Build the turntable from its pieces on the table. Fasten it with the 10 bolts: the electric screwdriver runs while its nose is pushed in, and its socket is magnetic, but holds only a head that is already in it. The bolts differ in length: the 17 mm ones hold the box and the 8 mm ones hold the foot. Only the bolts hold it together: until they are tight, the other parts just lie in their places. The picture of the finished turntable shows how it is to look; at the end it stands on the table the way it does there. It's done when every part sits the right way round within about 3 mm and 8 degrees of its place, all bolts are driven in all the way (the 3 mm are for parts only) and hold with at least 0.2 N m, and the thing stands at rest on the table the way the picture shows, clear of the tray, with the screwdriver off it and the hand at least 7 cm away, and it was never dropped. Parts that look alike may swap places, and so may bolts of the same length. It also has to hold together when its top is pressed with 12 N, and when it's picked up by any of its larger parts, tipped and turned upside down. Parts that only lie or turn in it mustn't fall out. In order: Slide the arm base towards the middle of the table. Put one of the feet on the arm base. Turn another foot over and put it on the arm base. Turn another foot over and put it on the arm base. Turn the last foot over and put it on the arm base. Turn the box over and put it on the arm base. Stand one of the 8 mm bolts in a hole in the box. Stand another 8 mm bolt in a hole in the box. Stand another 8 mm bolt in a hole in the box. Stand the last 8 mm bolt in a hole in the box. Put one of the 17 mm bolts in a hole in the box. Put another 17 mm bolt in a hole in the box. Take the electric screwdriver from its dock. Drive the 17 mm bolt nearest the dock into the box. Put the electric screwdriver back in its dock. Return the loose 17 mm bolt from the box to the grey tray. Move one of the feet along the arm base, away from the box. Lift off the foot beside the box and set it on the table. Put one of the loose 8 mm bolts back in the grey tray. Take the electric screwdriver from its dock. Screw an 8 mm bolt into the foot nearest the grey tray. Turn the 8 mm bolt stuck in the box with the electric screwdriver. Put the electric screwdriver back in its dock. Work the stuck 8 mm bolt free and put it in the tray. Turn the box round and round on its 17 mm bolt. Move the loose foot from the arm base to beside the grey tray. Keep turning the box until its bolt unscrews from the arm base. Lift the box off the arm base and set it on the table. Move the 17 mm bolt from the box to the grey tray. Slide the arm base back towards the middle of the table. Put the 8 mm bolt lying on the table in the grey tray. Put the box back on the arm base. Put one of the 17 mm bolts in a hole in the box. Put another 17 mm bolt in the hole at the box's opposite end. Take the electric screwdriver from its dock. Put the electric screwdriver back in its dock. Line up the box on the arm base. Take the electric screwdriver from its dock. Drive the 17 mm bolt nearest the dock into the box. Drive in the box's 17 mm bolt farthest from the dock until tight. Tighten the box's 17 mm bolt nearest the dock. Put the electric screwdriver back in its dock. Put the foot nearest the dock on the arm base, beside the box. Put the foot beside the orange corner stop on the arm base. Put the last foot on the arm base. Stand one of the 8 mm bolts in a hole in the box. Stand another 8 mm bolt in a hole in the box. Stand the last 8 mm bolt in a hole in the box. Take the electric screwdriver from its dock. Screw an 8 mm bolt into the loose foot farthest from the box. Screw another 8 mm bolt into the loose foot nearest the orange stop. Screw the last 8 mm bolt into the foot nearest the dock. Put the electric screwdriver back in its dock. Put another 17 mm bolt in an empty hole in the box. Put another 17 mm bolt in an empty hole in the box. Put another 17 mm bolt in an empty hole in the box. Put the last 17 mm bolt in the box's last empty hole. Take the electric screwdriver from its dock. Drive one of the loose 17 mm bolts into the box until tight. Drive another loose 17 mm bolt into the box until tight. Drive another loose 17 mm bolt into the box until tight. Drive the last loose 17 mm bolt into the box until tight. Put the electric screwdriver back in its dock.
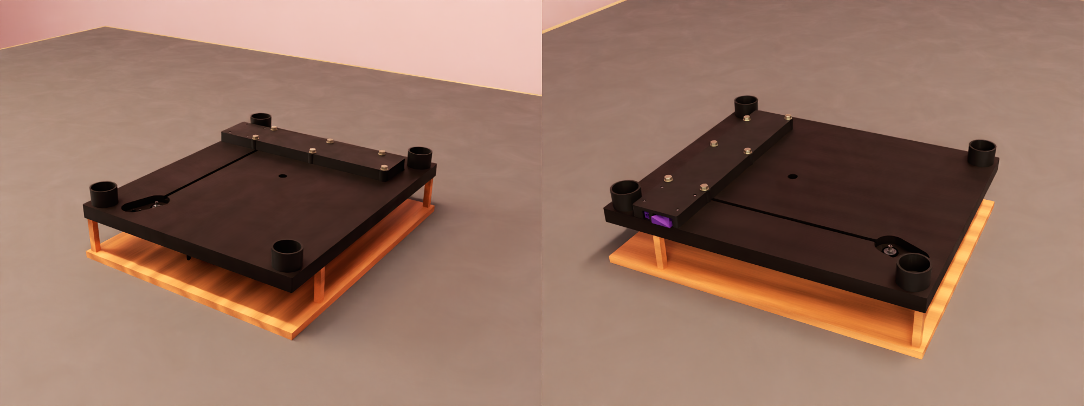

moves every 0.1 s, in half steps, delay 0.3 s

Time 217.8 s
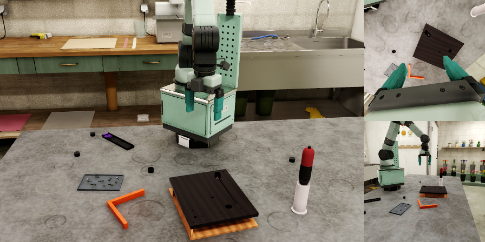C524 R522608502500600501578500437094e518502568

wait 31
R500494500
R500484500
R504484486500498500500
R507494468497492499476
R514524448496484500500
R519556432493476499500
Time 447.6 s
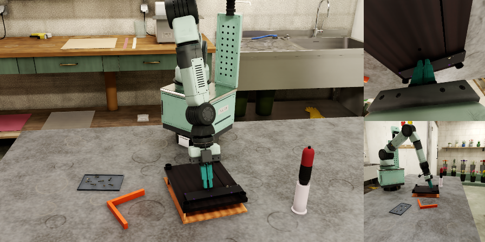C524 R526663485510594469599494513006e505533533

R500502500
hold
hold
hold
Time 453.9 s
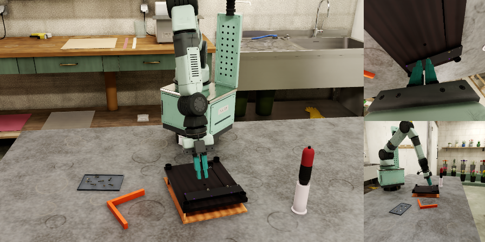C524 R517656487517595474598486516020e501527538

R396518531533480493500
R398518530536480503500
R399518532540478510500
R396518531542476518500
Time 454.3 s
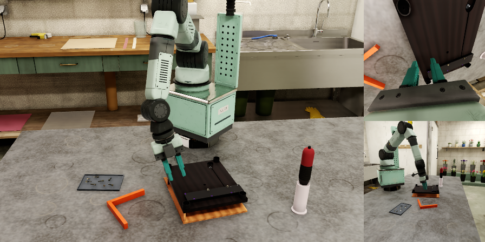C524 R496659493531595495593471525032e494535534

R395516529542476527500
R397514528543476536500
R397514528543474540500
R397516526543474544500
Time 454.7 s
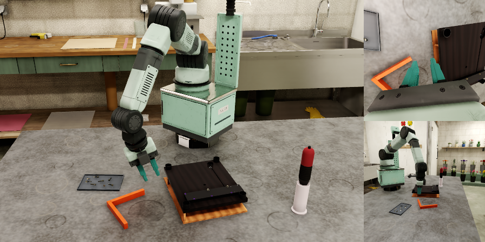C524 R475663500521594526591471531032e495548527

R401516524540476546500e537600468
R409518521535478542500
R414520523531480538500
R436526517520486528500
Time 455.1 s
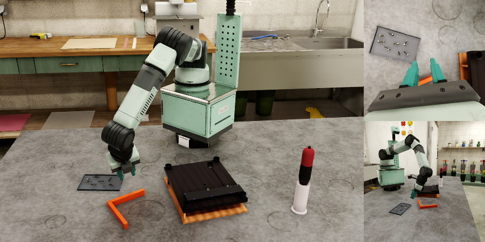C524 R451666506484581557590488542032e501565519

R462532510513490518500
R484524504
R495510503
hold
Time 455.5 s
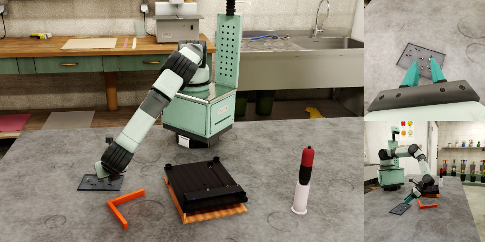C524 R438670509464566566587498549032e502581517

R500502500500500500500
hold
hold
hold
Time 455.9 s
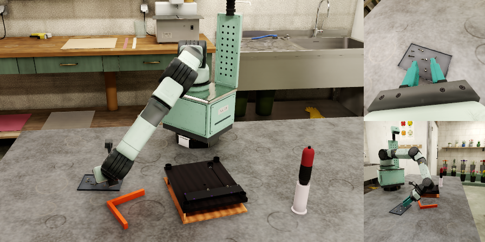C524 R436672510462564566586499550032e502583517

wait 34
R500504500500502500479
R502512499500508500500
R502520499500512500500
R499522498
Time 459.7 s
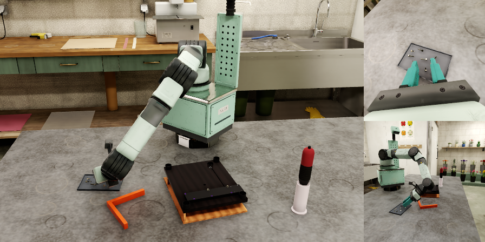C524 R436673510462564567587499549032e502583517

R497518499
R499512498
R500506500
hold
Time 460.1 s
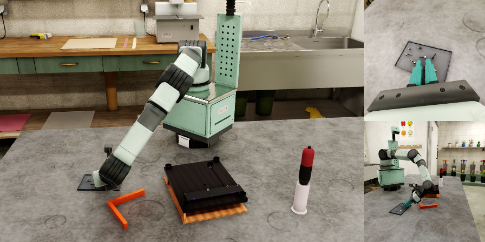C524 R436676509466564569589499545011e499588518

R501504502500500500489
hold
hold
hold
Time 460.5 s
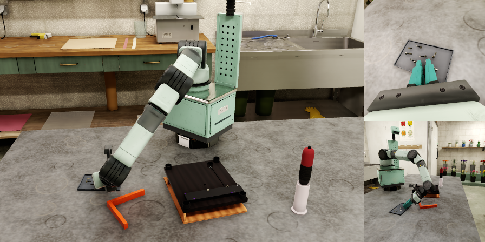C524 R436676509465564569589500545007e499589518

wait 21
R501502502
R501492502
R504480500498504501500
R518464495493508508500
R538460486485516518500
R565464477474528531500
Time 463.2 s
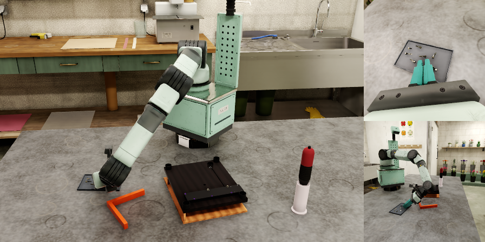C524 R436675509465564569589500545006e499587518

R581474473466540537500e582464495
R584482474464544538500
R579486474464546538500
R576488476463550539500
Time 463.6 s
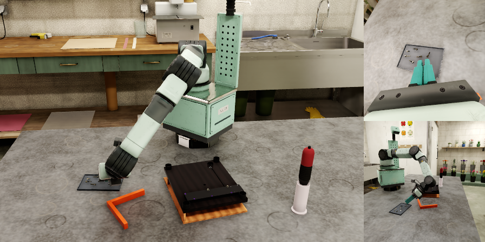C524 R446668506465568565593520530006e512578516

R571490476463552537500
R569490475462554535500
R564492475466554533500
R562490476468554532500
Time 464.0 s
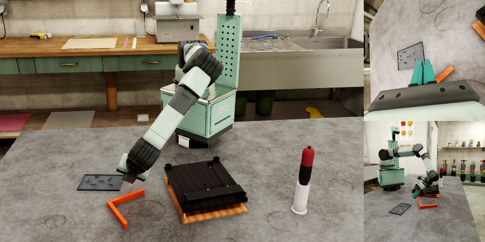C524 R462665501466574558587549489006e527573518

R561490477467556530500
R562490476467558530500
R561490475468560529500e548504512
R560490473471560526500
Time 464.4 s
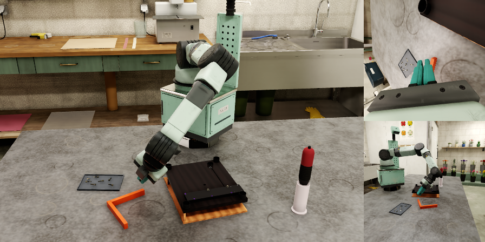C524 R476663496468580552560559446006e537571520

R560490473471562526500
R560490473473562525500
R560490473474564524500
R562490472476566523500
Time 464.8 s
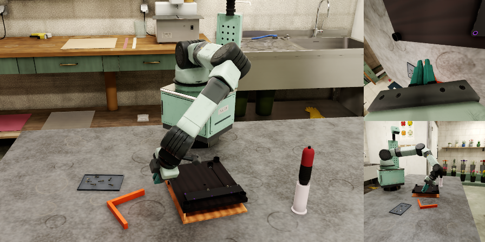C524 R488661490472584546519552417006e546572522

R562490472478566522500e526514510
R567488469478568522500
R569488468481568522500
R574488468484568520500
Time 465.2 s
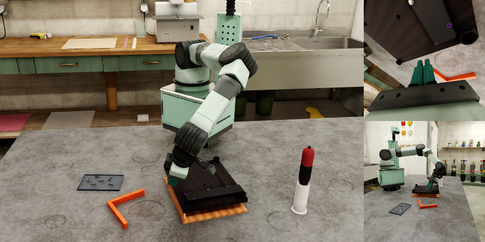C524 R501659485478588542471535411006e552573524

R576486469486566520500
R576486469489558518500
R571492471492550514500
R552506478494536510500
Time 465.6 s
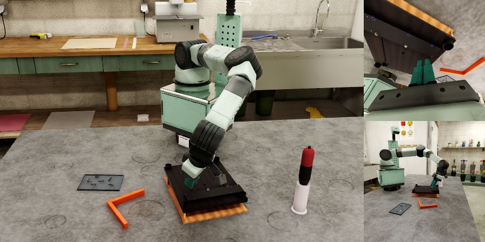C524 R516657478483590540428516433006e555576526

R529516486496520505500
R513512495498508501500
hold
R500500500
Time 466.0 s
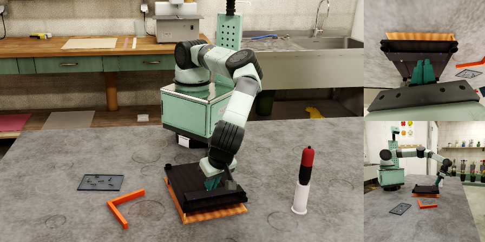C524 R528656473487591540410506458006e555579525

hold
hold
hold
hold
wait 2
